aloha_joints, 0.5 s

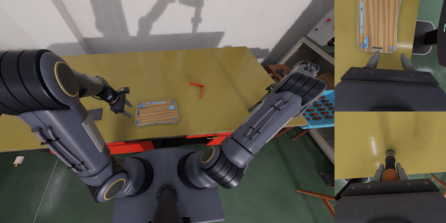R joints 40 43 -23 47 5 75 -56, 412 -674 149, 1 0 -100, 0 -100 0, 34. L joints -41 30 -58 114 32 54 57, 400 183 154, -1 -34 -94, -100 0 1, 60. Torso joints 481. Base. Camera 40 -7 718, 51 -4 -86, -9 -100 0
[-0.723, 0.527, -1.009, 1.986, 0.554, 0.938, 0.999, 0.54, 0.696, 0.754, -0.405, 0.822, 0.086, 1.313, -0.969, 0.31, 0.481, 0.000, 0.000, 0.000]

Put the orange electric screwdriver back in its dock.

[-0.723, 0.527, -1.010, 1.986, 0.553, 0.938, 0.999, 0.54, 0.692, 0.748, -0.407, 0.828, 0.084, 1.310, -0.967, 0.55, 0.480, 0.000, 0.000, 0.000]
